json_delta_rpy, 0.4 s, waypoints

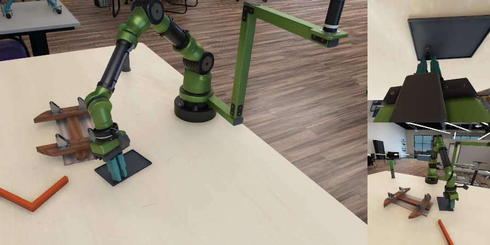R 401 250 23, -11 24 -97, -90 -44 0, 13. Camera 602 977 674, -42 -74 -54, -88 47 3

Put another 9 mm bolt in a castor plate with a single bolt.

{"arm": {"position": {"x": 0.0, "y": 0.0, "z": -6.0}, "rotation": {"roll": 0.1, "pitch": -0.1, "yaw": -0.1}, "grip": 0.00}}
